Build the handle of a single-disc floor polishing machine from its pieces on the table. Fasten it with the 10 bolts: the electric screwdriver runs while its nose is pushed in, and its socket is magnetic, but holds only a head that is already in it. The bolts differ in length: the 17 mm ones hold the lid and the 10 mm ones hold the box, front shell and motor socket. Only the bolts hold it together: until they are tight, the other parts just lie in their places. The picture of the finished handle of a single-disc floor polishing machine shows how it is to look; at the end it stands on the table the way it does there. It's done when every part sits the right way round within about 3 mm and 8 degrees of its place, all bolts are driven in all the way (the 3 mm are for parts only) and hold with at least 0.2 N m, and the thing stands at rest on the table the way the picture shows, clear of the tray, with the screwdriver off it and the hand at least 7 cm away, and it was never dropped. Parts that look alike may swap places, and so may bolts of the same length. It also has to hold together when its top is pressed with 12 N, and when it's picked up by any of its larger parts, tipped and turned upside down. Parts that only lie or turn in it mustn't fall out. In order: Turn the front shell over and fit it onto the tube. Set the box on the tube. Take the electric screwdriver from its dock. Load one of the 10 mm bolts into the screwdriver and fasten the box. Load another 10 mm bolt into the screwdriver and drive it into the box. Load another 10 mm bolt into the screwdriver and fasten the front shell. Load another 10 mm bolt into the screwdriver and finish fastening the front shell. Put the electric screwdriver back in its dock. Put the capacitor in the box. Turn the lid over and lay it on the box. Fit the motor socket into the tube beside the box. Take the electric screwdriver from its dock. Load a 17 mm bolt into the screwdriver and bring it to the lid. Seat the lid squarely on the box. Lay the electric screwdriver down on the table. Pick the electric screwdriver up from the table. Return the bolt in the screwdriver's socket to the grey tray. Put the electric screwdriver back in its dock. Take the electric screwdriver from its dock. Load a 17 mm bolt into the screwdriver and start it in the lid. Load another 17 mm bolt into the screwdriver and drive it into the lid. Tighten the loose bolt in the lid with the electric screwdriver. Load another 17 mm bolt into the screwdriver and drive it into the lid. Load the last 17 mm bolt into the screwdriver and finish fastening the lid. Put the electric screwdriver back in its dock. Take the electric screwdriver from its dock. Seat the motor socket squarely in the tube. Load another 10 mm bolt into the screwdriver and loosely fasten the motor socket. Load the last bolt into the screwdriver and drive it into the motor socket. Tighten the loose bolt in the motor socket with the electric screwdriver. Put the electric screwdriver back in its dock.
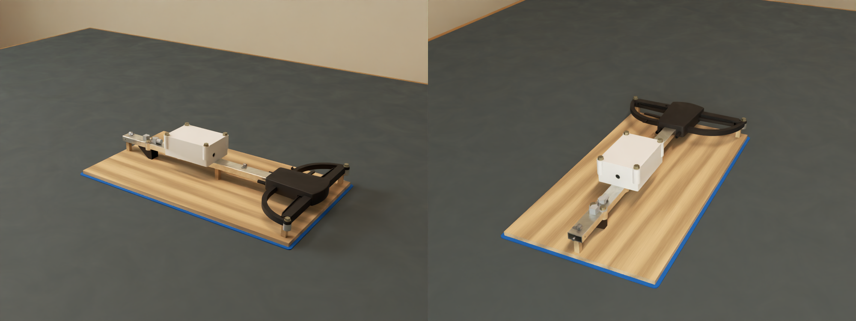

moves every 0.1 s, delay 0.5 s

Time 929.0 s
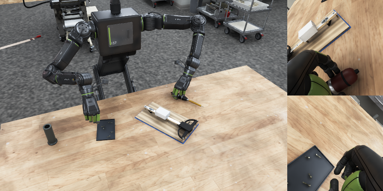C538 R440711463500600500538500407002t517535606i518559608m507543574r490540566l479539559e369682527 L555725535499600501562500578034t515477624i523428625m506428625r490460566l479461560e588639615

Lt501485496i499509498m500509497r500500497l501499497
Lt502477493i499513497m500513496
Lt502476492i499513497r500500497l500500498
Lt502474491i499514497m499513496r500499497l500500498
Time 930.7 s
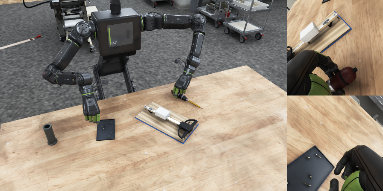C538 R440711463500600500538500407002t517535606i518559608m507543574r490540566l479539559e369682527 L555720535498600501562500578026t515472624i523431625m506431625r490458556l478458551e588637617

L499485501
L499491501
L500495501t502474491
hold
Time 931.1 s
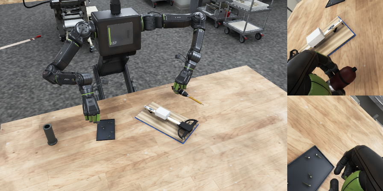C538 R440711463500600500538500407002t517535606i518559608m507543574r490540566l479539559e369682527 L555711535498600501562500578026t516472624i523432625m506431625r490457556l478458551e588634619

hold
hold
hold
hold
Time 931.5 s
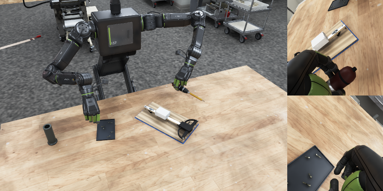C538 R440711463500600500538500407002t517535606i518559608m507543574r490540566l479539559e369682527 L555707535498600501562500578026t516472624i523432625m506431625r490457556l478458551e588633620

hold
hold
hold
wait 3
Lt501474491
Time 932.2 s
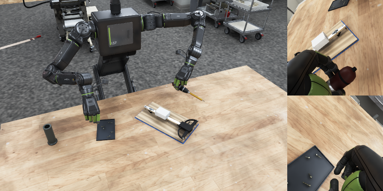C538 R440711463500600500538500407002t517535606i518559608m507543574r490540566l479539559e369682527 L555707535498600501562500578026t516472624i523432625m506431625r490457556l478458551e588633620

hold
hold
Li499512497
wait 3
Lt503474491
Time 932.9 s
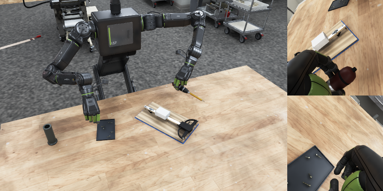C538 R440711463500600500538500407002t517535606i518559608m507543574r490540566l479539559e369682527 L555707535498600501562500578026t515472624i523432625m506431625r490457556l478458551e588633620

hold
hold
hold
hold
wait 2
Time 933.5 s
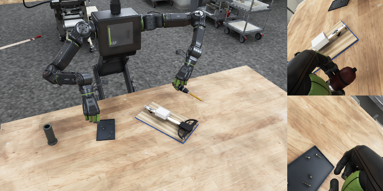C538 R440711463500600500538500407002t517535606i518559608m507543574r490540566l479539559e369682527 L555707535498600501562500578026t515472624i523432625m506431625r490457556l478458551e588633620

hold
hold
hold
hold
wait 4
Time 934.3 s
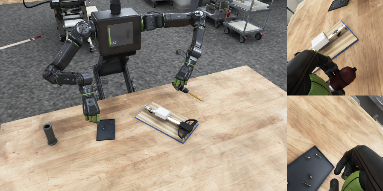C538 R440711463500600500538500407002t517535606i518559608m507543574r490540566l479539559e369682527 L555707535498600501562500578026t515472624i523432625m506431625r490457556l478458551e588633620

hold
hold
Lm500514494
hold
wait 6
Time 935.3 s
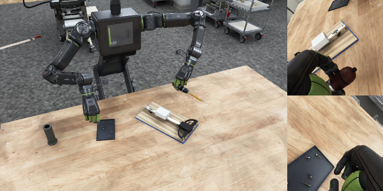C538 R440711463500600500538500407002t517535606i518559608m507543574r490540566l479539559e369682527 L555707535498600501562500578026t515472624i523432625m507431625r490457556l478458551e588633620

hold
hold
hold
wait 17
Lt503474490
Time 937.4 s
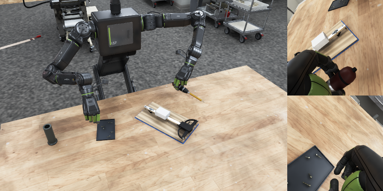C538 R440711463500600500538500407002t517535606i518559608m507543574r490540566l479539559e369682527 L555707535498600501562500578026t515472624i523432625m507431625r490457556l478458551e588633620

hold
hold
Lt503474491
hold
Lt502474491
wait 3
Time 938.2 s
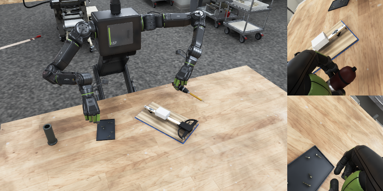C538 R440711463500600500538500407002t517535606i518559608m507543574r490540566l479539559e369682527 L555707535498600501562500578026t516472624i523432625m507431625r490457556l478458551e588633620

L499496501
L499491501
L501486498499498500500
L504481492497495502500
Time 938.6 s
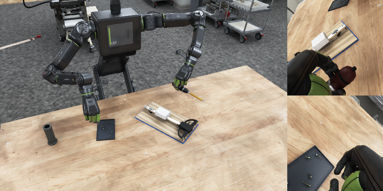C538 R440711463500600500538500407002t517535606i518559608m507543574r490540566l479539559e369682527 L555707535498600501562500578026t516472624i523432625m507431625r490457556l478458551e588633620

L506480486494492505500
L509482481492488507500
L511485478491485509500t501474491e500500501
L512486476490483511500
L511487476490484512500
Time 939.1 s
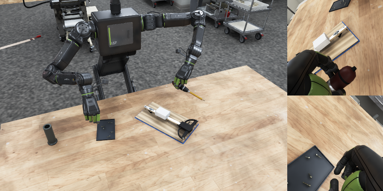C538 R440711463500600500538500407002t517535606i518559608m507543574r490540566l479539559e369682527 L555703533497600499560502580026t516472624i523432625m507431625r490457556l478458551e588633622

L511488478491484513500
L510487480492484513500
L509486482492484513500
L507487485493485514500
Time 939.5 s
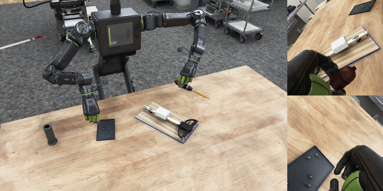C538 R440711462500600500538500407002t517535606i518559608m507543574r490540566l479539559e369682527 L560696523485598485540520589026t516472624i523432625m507432625r490457556l478458551e588633623

L507487488493485515500i499511497
L506488490493485516500
L505488493494486516500
L503488496495487517500
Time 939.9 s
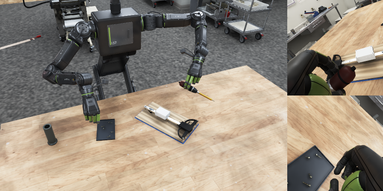C538 R440711462500600500538500407002t517535606i518559608m507543574r490540566l479539559e369682527 L564691513472591468513536592026t516473624i523432625m507432625r490457556l478458551e588636623

L502488498495487517500
L501489501496488518500
L500488504496489518500
L498489507496490519500e498516514
